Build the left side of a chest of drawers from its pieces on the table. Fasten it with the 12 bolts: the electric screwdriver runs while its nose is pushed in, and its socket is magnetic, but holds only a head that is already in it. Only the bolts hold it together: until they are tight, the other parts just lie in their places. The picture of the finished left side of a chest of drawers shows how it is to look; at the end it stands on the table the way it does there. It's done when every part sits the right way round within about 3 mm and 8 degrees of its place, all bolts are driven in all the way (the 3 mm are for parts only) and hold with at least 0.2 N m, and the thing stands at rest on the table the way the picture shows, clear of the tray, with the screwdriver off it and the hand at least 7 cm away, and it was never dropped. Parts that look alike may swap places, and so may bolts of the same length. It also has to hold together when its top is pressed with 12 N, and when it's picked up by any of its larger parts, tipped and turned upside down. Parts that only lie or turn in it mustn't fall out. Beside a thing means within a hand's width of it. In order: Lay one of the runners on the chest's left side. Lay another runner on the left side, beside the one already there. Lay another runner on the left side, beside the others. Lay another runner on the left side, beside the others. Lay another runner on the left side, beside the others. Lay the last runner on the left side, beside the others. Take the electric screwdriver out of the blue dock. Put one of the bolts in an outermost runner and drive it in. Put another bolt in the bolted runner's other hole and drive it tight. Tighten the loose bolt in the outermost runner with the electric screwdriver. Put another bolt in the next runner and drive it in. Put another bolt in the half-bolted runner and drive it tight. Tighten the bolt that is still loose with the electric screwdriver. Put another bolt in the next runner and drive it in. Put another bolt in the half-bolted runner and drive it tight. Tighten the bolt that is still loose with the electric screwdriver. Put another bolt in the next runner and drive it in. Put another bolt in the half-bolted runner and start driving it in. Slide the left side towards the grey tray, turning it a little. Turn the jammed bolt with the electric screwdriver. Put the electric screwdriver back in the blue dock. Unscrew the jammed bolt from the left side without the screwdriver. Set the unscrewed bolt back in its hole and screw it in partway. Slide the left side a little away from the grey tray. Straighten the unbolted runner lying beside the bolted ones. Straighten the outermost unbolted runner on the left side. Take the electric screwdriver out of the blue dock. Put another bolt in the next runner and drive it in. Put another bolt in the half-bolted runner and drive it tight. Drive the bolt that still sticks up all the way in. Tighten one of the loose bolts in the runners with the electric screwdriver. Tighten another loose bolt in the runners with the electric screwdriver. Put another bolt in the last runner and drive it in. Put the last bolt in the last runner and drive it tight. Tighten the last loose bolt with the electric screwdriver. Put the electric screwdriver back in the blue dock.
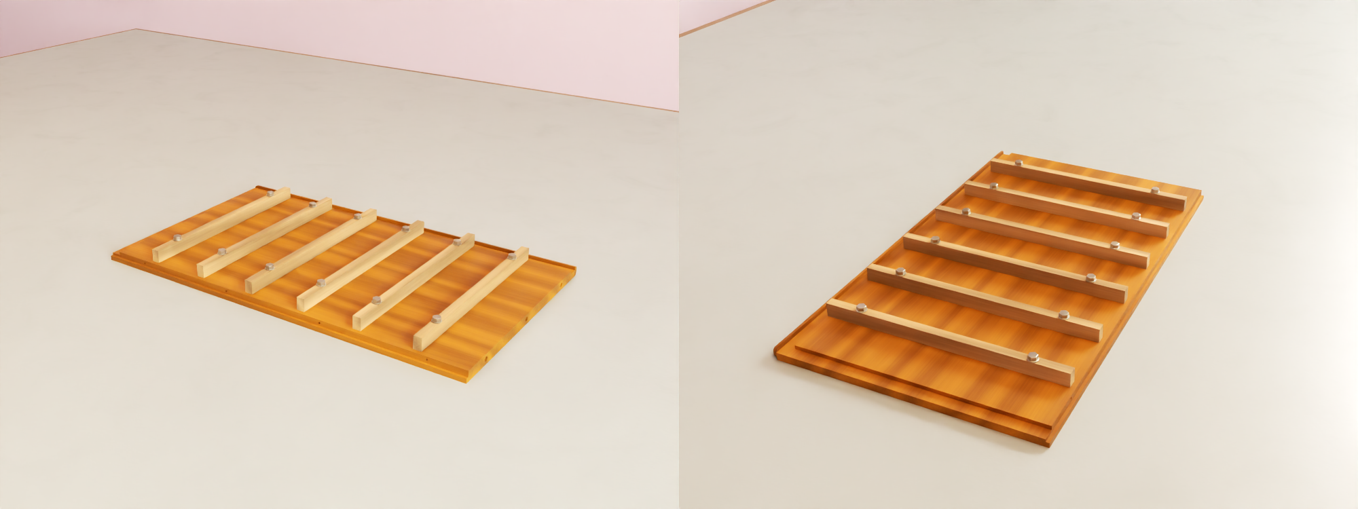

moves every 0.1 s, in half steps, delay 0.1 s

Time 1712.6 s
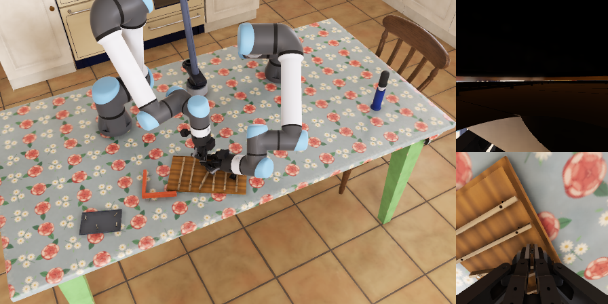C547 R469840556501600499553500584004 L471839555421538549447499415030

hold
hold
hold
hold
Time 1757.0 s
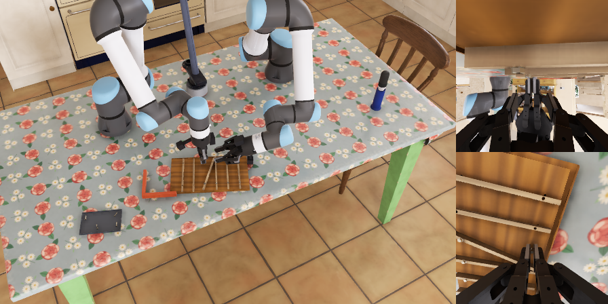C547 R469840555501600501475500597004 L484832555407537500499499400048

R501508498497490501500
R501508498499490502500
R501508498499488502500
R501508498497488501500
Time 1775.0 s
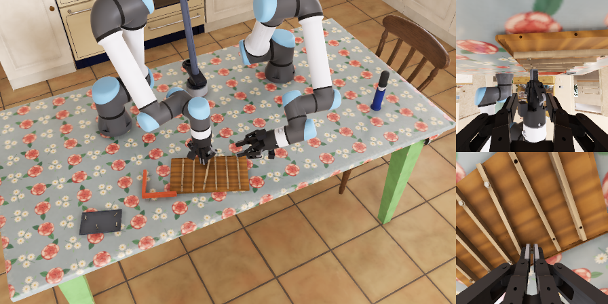C547 R469840554500600501411500545004 L505825556407537500499499400048

hold
hold
hold
hold
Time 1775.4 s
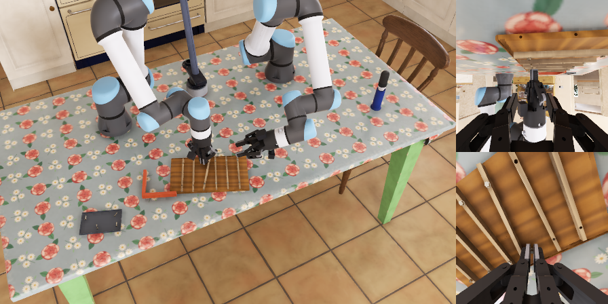C547 R469840554500600501410500545004 L505825556407537500499499400048

hold
hold
hold
hold
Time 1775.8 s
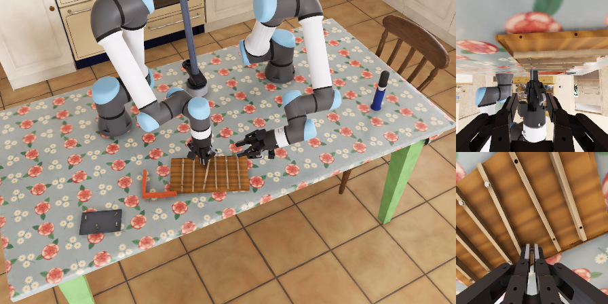C547 R469840554500600501410500544004 L505825556407537500499499400048

hold
hold
hold
hold
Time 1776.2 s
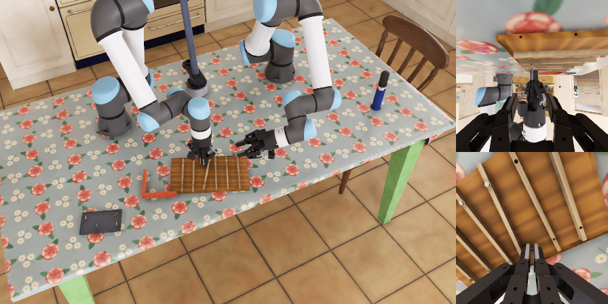C547 R469840554500600501410500544004 L505825556407537500499499400048

hold
R503508497498498499500
R503508497498496499500
R503508497498494499500
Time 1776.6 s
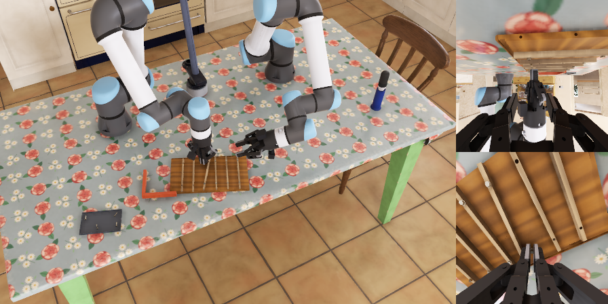C547 R469840554500600501410500544004 L505825556407537500499499400048

R503508497498494499500
R503508497498494499500
R503508497498494499500
R503508497498494499500
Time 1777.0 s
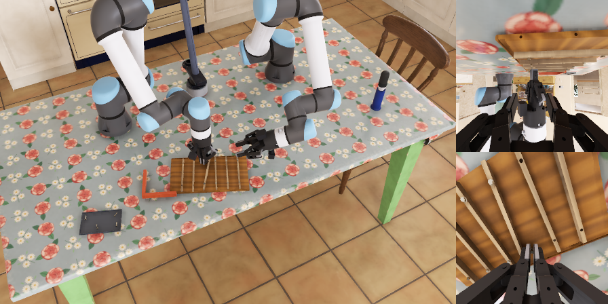C547 R469840554500600501408500540004 L505825556407537500499499400048

R503508497498494499500
R503508497498494499500
R503508497498494499500
R503508497498494499500
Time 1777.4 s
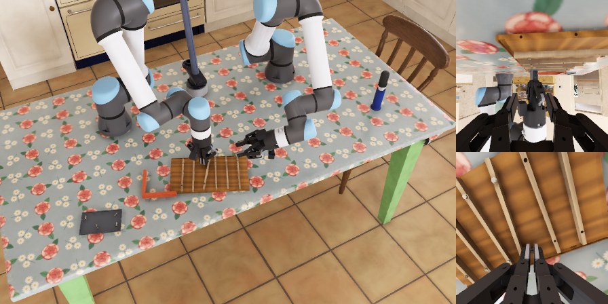C547 R469840554500600501407500536004 L505825556407537500499499400048

R503510497498494499500
R503510497498494499500
R503510497498494499500
R503510497496494498500
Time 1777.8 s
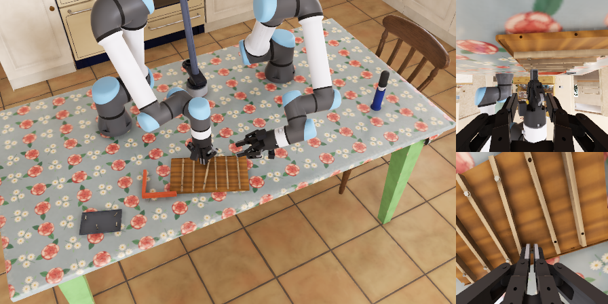C547 R470840554500600501405500532004 L505825556407537500499499400048

R503510497496494498500
R503510497498494499500
R503510497498494499500
R503510497498494499500
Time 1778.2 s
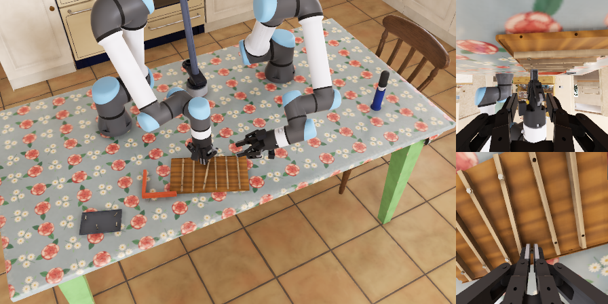C547 R470840554500600501404500528004 L505825556407537500499499400048

R503510497498492499500
R503510497498492499500
R503510497498494499500
R503510497498494499500
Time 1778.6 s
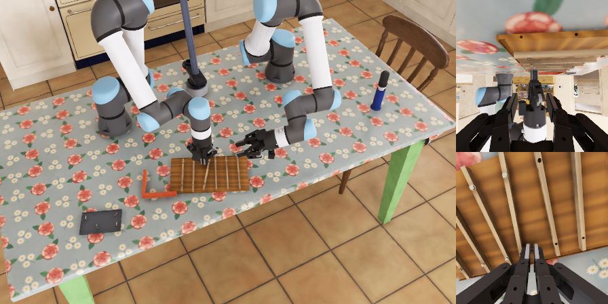C547 R470840554500600501403500524004 L505825556407537500499499400048

R503508499498494499500
R503508499498494499500
R503510499498494499500
R503510499498494499500
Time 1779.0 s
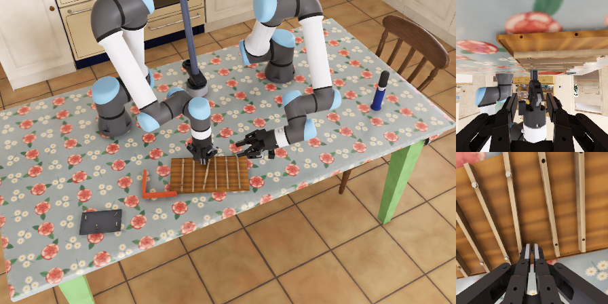C547 R470840554500600501402500520004 L505825556407537500499499400048

R503510499498494499500
R503510499498494499500
R503510499498494499500
R503508499498494499500
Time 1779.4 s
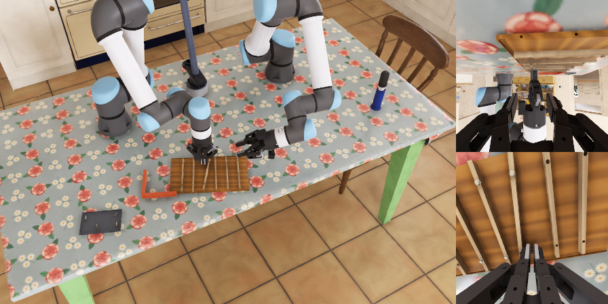C547 R470840554500600500401500516004 L505825556407537500499499400048

R503508499498494499500
R503508499498492499500
R503508499500494500500
R503508499500494500500
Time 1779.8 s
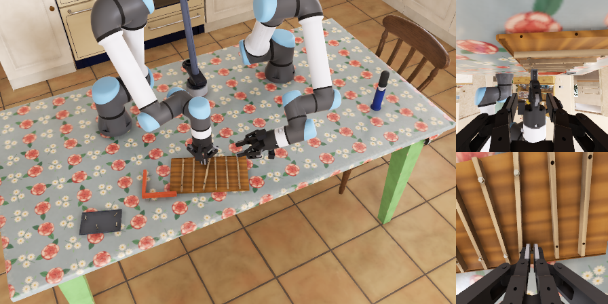C547 R470840554500600500401500512004 L505825556407537500499499400048

R503508499498494499500
R503508499498494499500
R503510497498494499500
R503510497498494499500
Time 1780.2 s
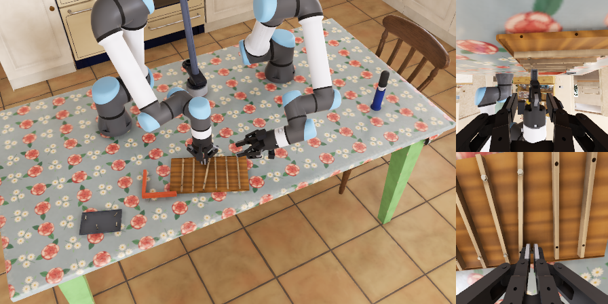C547 R470840554500600500400500508004 L505825556407537500499499400048

R505510498498494499500
R505508498498494499500
R505508498498494499500
R503508497499494497500
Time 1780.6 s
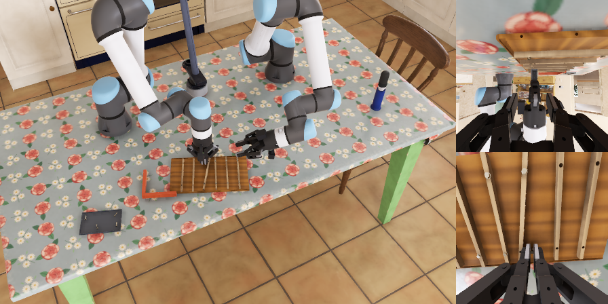C547 R470840554500600500400500503004 L505825556407537500499499400048

R503508497499494497500
R503508497498494499500
R503508497498494499500
R503508497498492499500
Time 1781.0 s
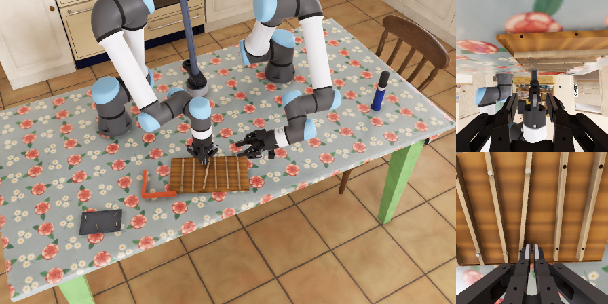C547 R470840554500600500400500500004 L505825556407537500499499400048

R503508497498492499500
R503508497498494499500
R503508497499494497500
R503508499499494497500
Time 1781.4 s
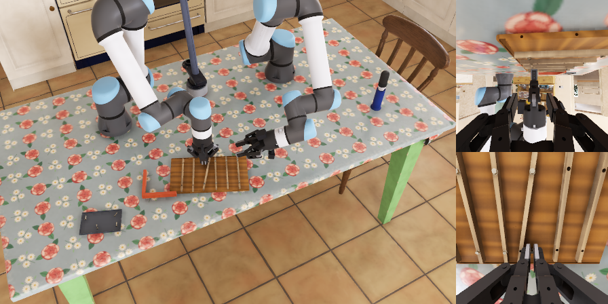C547 R470840554500600500400500495004 L505825556407537500499499400048

R503508499498494499500
R503508499498494499500
R504508500498494499500
R504508500498494499500
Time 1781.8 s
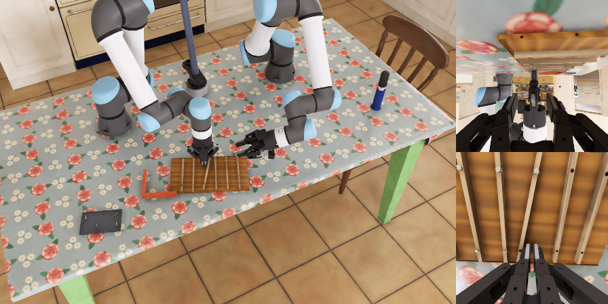C547 R470840554500600500400500491004 L505825556407537500499499400048

R504508500498492499500
R504508500499492497500
R504508500499494497500
R504508500499494497500
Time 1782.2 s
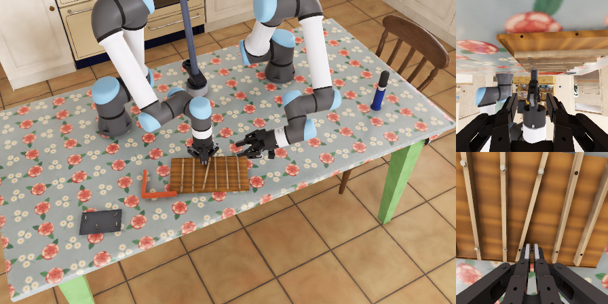C547 R470840554500600500401500487004 L505825556407537500499499400048

R504508500499494497500
R504508500500494500500
R503508499500494500500
R503508499499494497500
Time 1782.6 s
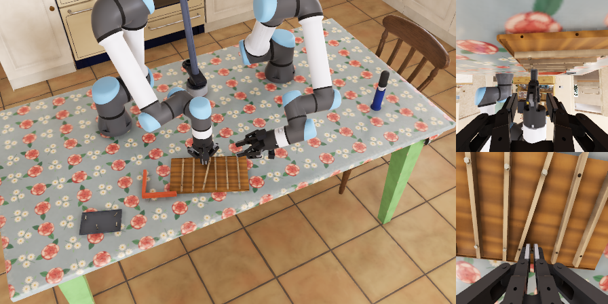C547 R470840554499600500402499483004 L505825556407537500499499400048

R503508499499494497500
R504510500499494502500
R504510500499494502500
R504510500502494501500
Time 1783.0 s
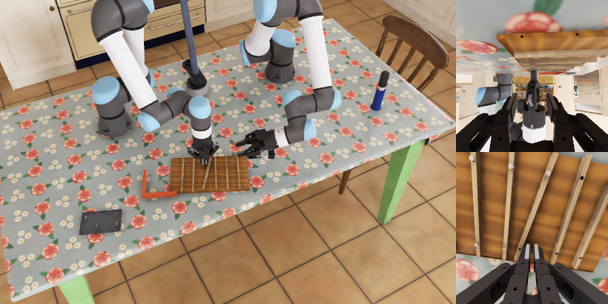C547 R470839554500600499402500479004 L505825556407537500499499400048

R503510499501494498500
R504510500499494497500
R503510499500494500500
R504510500500494500500
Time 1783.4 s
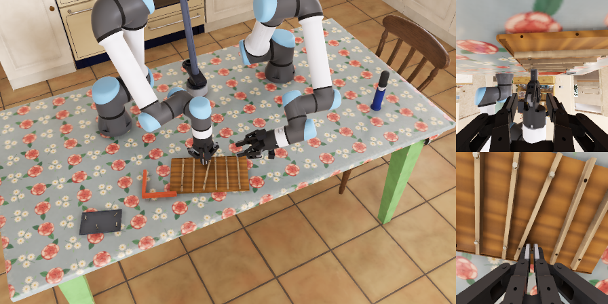C547 R470839554500600500403500475004 L505825556407537500499499400048

R504510500500494500500
hold
hold
hold
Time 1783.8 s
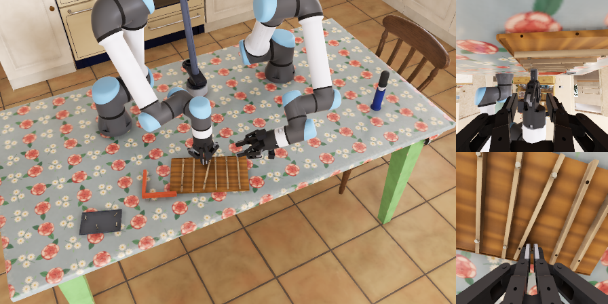C547 R470839554500600499404500472004 L505825556407537500499499400048

hold
hold
hold
hold
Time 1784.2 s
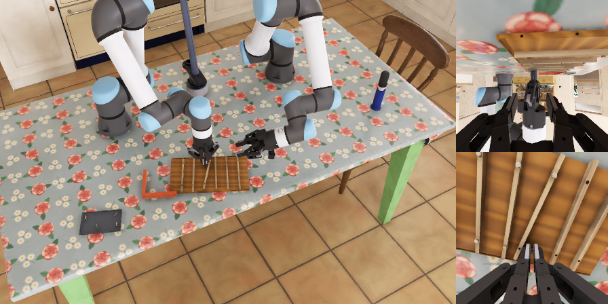C547 R470839554500600499404500472004 L505825556407537500499499400048

hold
hold
hold
hold
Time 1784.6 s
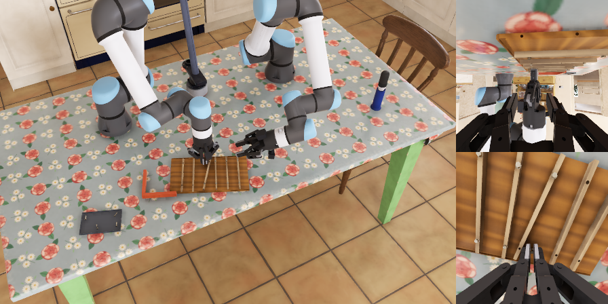C547 R470839554500600499404500472004 L505825556407537500499499400048

hold
hold
hold
hold
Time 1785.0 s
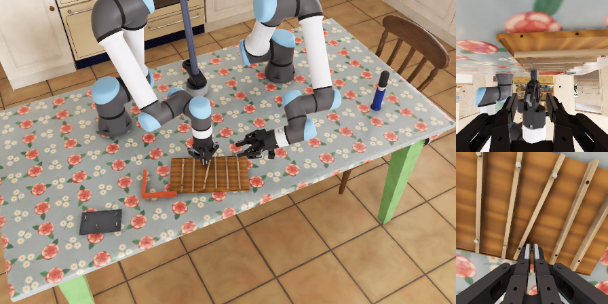C547 R470839554500600499404500472004 L505825556407537500499499400048

hold
hold
hold
hold
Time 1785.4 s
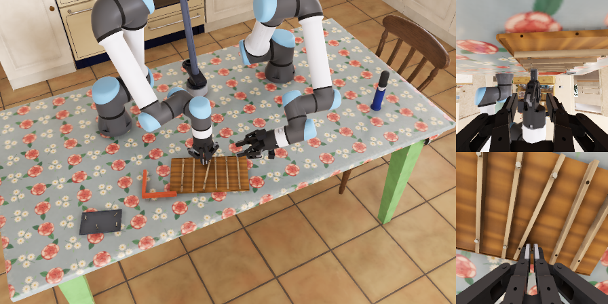C547 R470839554500600499404500472004 L505825556407537500499499400048

hold
hold
hold
hold
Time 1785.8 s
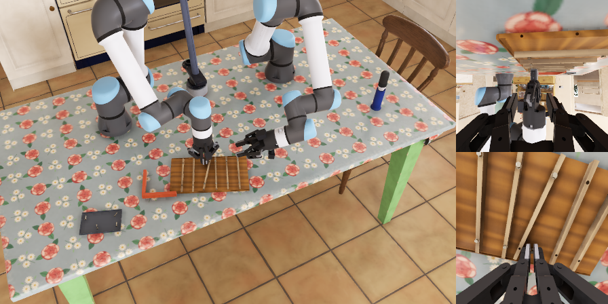C547 R470839554500600499404500472004 L505825556407537500499499400048

hold
hold
hold
hold
